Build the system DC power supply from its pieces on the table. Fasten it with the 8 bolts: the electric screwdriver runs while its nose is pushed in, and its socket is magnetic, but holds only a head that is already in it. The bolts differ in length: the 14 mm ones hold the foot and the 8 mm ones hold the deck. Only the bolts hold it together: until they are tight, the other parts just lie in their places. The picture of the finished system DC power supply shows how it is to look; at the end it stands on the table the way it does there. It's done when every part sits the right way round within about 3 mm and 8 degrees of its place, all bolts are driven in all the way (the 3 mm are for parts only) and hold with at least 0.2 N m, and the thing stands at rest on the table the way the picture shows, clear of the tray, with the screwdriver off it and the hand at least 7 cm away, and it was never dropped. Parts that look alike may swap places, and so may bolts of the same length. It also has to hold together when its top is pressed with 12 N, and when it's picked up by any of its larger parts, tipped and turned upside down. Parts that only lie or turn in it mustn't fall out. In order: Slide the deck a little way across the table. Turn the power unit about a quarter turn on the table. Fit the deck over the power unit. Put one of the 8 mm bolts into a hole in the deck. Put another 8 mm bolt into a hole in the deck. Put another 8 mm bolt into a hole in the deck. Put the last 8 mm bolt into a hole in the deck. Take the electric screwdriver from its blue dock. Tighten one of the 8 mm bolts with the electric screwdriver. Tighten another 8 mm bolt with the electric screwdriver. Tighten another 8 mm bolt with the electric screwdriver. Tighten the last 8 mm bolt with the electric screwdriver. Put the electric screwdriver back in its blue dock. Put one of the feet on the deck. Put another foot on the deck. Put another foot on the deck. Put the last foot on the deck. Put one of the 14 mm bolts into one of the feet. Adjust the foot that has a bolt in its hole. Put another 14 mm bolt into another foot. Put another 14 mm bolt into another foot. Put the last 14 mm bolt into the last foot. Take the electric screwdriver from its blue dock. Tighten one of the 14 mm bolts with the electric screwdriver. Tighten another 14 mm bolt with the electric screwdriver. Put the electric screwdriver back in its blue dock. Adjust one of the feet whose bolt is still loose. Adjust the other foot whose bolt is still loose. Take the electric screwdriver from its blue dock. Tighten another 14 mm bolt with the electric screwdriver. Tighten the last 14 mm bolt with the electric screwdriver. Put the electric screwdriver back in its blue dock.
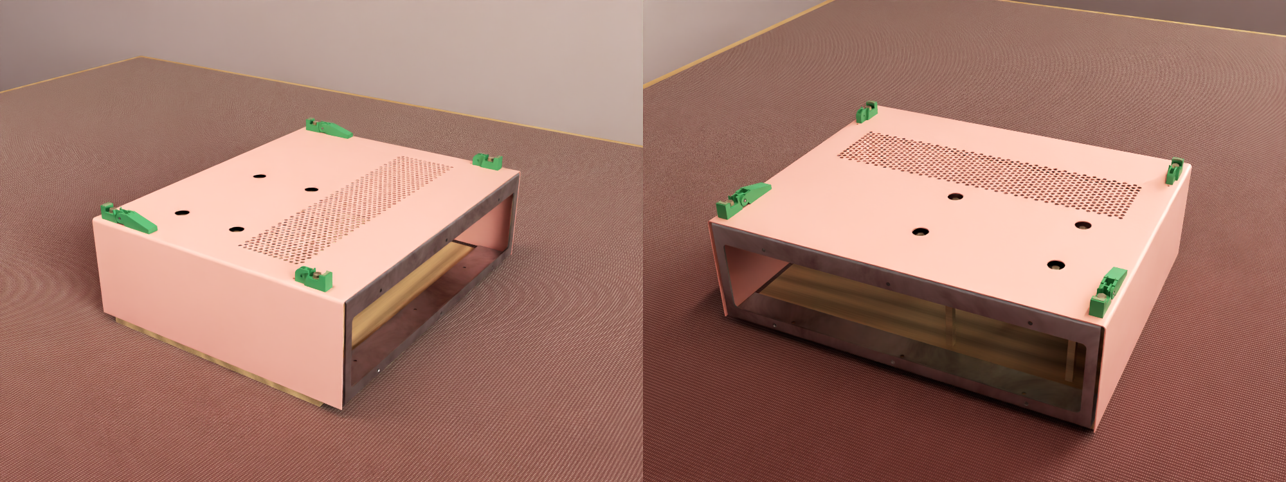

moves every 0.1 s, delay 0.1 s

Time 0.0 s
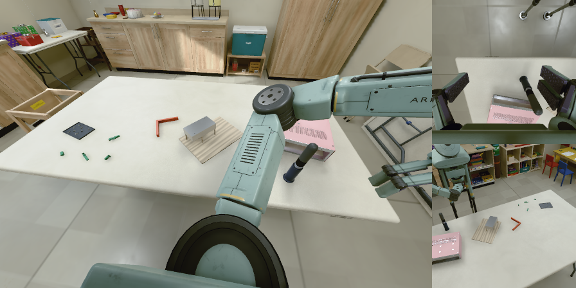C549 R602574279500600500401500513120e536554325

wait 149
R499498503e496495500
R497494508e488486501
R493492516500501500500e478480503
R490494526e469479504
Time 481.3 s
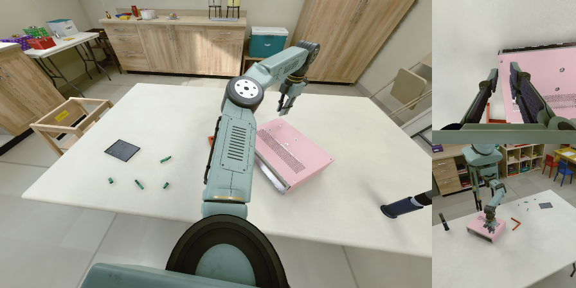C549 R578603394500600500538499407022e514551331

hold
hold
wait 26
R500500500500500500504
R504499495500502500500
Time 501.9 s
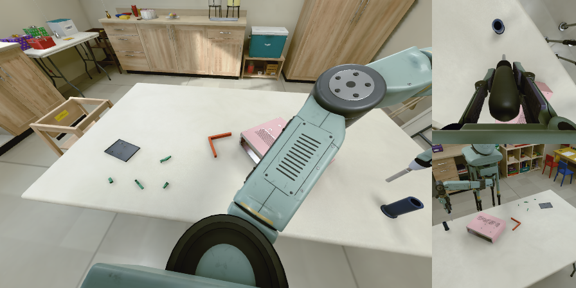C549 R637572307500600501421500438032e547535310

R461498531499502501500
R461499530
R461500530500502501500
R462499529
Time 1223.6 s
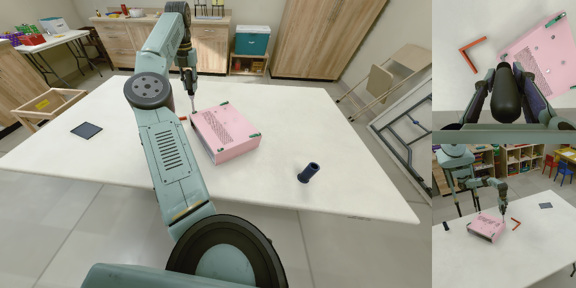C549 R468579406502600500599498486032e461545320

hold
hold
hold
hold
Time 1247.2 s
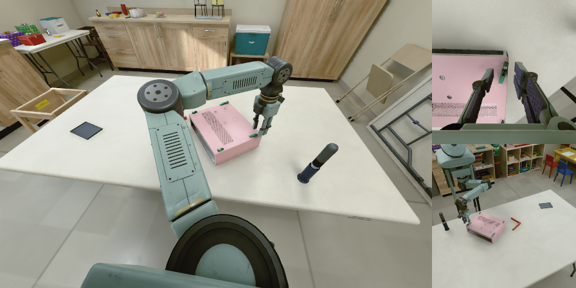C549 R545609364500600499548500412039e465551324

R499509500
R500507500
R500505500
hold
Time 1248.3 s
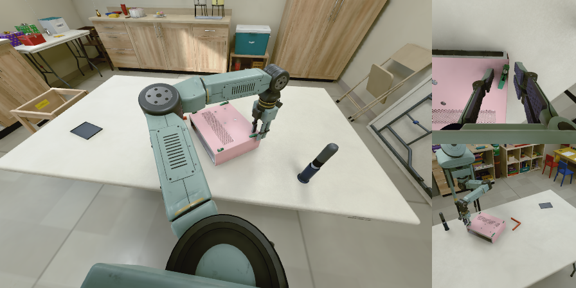C549 R545613364500600500548500412032e464553324

hold
R500500500500500500493
hold
hold
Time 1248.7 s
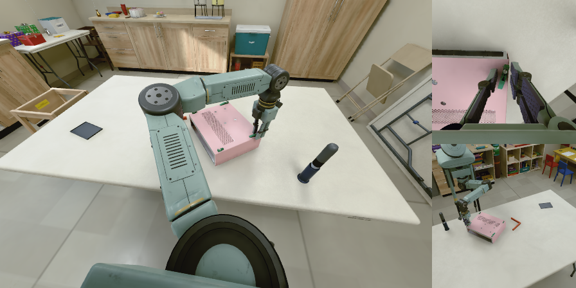C549 R545613364500600500548500412023e464553324

hold
R500500500500500500495
hold
hold
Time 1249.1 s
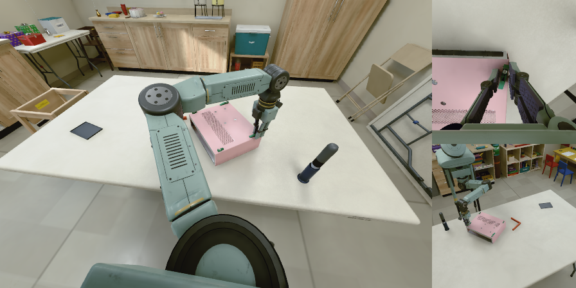C549 R545613364500600500548500412018e464553324

hold
R500500500500500500496
hold
hold
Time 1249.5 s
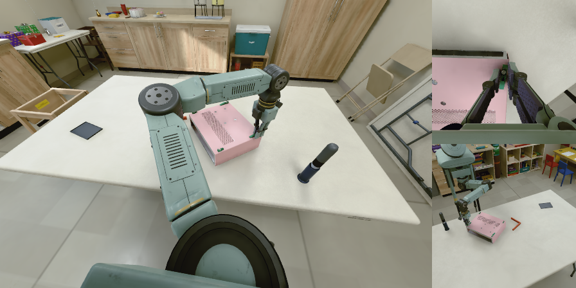C549 R545613364500600500548500412014e464553324

R500500500500500500497
R500500500500500500495
hold
R500500500500500500497
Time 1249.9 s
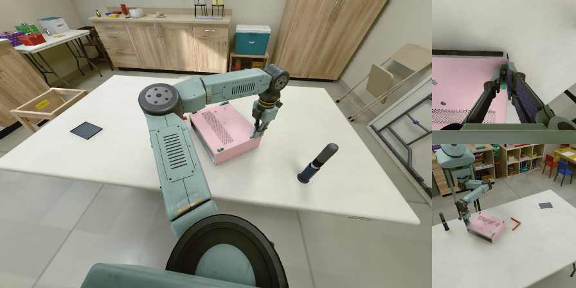C549 R545613364500600500548500412010e464553324

hold
hold
hold
hold
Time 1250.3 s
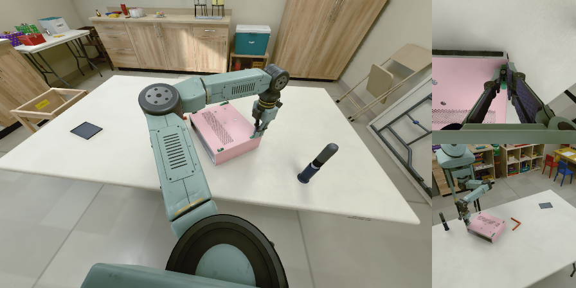C549 R545613364500600500548500412009e464553324

hold
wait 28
R501500500
R502500501
R502500501
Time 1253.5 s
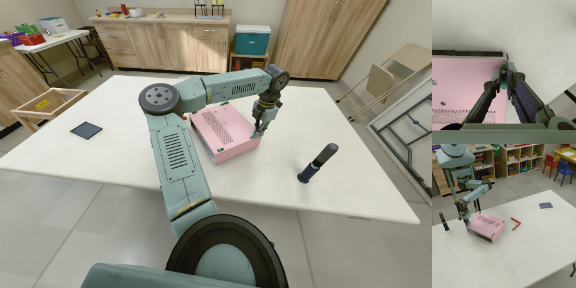C549 R545613364500600500548500412009e464553324

hold
hold
hold
hold
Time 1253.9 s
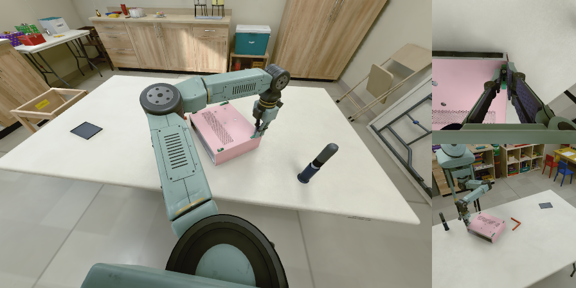C549 R546613365500600500548500412009e465553324

hold
hold
hold
hold
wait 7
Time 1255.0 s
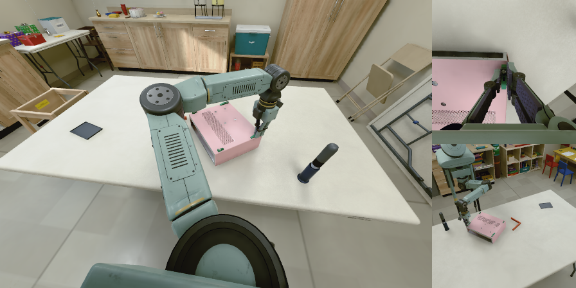C549 R546613365500600500548500412009e465553324

hold
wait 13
R500500500500500500509
hold
hold
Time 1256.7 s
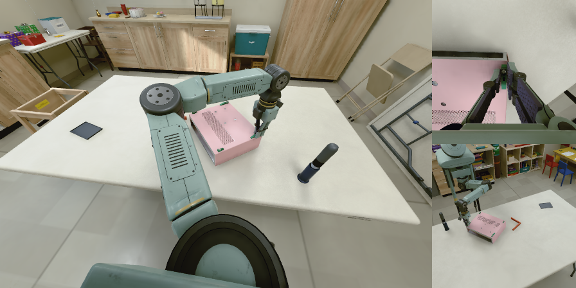C549 R546613365500600500548500412019e465553324

hold
R500499500500500500504
R501495500
R501491500500500500503
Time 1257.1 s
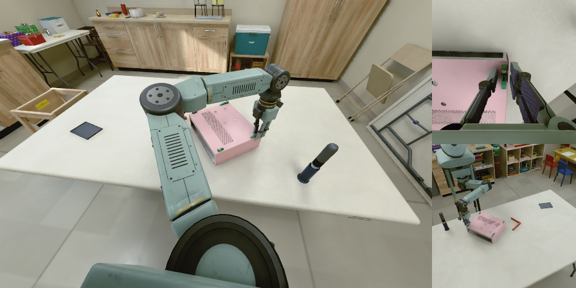C549 R546612365500600500548500413022e465553324

R500489500
R500490501
R500494501
R500498500
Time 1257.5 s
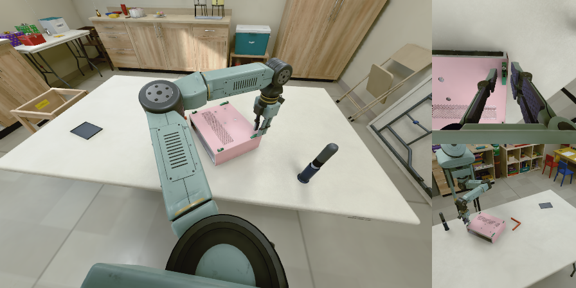C549 R546608365500600500548500413026e465551324

hold
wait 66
R500500500500500500494
R499502500
R498506499
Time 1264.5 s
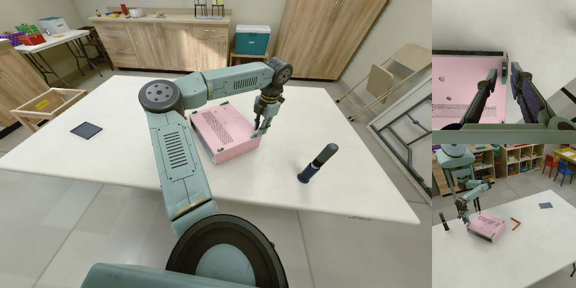C549 R546608365500600500548500412021e465551324

R498508499
R499508499
R500507500
R500506500
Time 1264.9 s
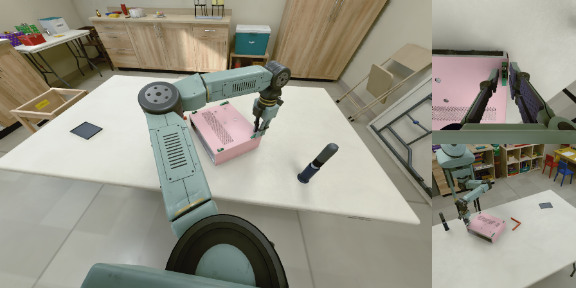C549 R545611364500600500548500412020e464552324

R500504500
hold
hold
hold
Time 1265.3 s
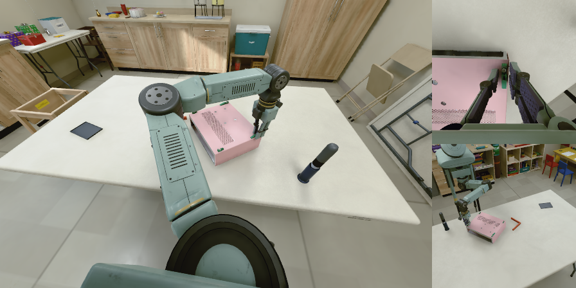C549 R545613364500600500548500412020e464553324

hold
hold
R500500500500500500503
hold
R500500500500500500494
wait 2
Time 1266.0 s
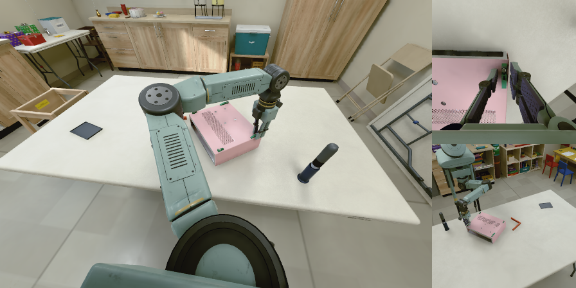C549 R545613364500600500548500412015e464553324

hold
R500500500500500500496
hold
hold
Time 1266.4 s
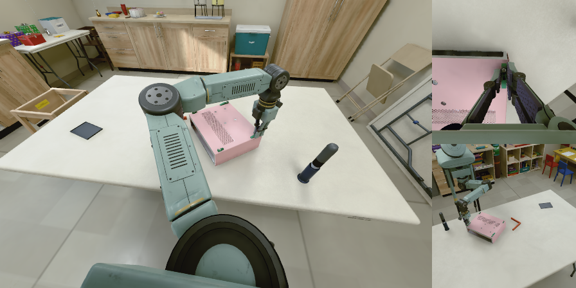C549 R545613364500600500548500412010e464553324

hold
R500500500500500500497
hold
R500500500500500500497
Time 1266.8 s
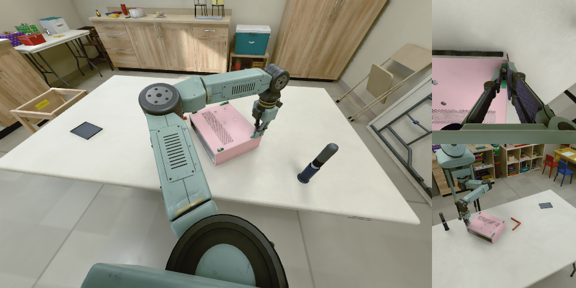C549 R545613364500600500548500412009e464553324

hold
hold
hold
hold
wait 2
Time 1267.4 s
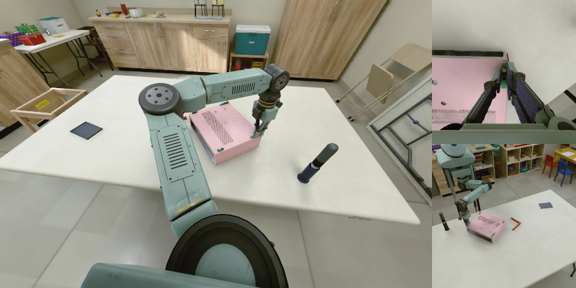C549 R545613364500600500548500412009e464553324

hold
hold
hold
hold
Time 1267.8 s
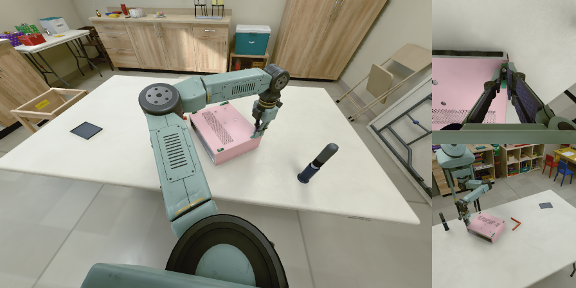C549 R545613364500600500548500412009e464553324

hold
hold
hold
hold
